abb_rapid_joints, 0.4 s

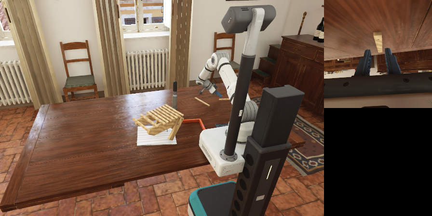R joints 2 59 80 -56 68 -45, 656 -197 48, -17 -76 -62, 98 -21 0, 26. Torso joints 455. Base. Camera -794 689 874, 84 -22 -50, -25 -97 0
MoveAbsJ [2.4,58.7,80.1,-56.5,67.9,-44.7], vmax, fine, tool0;
g_MoveTo 26.0;
Set_torso [455.0];
Set_base [0.0,0.0,0.0];

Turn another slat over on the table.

MoveAbsJ [2.3,60.8,79.5,-57.3,67.3,-43.2], vmax, fine, tool0;
